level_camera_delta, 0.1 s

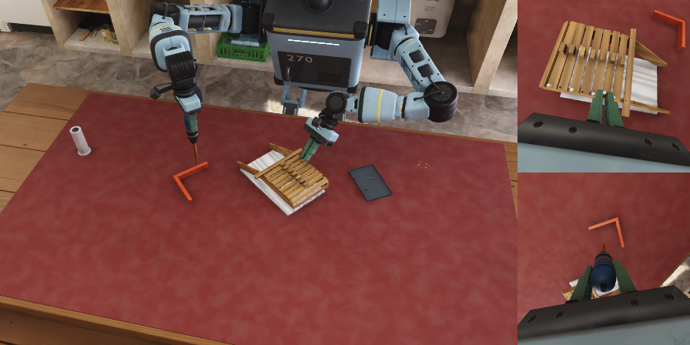R -236 947 1073, 0 100 0, -45 0 89, 36. L 125 1143 1116, -49 78 -38, -60 1 80, 6. Base. Camera 1241, -2 74 67, 100 3 0

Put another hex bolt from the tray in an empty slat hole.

R500499500500500500490 L502501501500500500494
